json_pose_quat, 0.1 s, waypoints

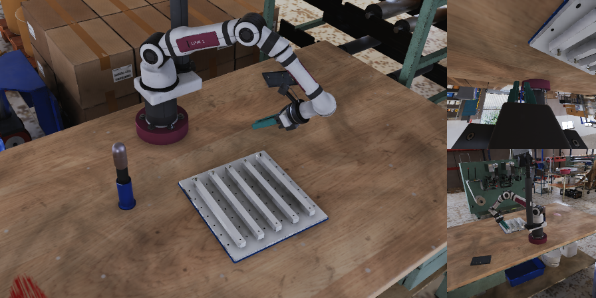R 236 204 88, -72 -31 -62, 37 -93 3, 10. Camera 1101 -553 968, -61 45 -65, 57 82 3
{"arm": {"position": [0.236, 0.204, 0.088], "rotation": [0.097, 0.884, 0.165, -0.427], "gripper": 0.010}}

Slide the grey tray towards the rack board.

{"arm": {"position": [0.197, 0.255, 0.090], "rotation": [0.138, 0.886, 0.278, -0.344]}}
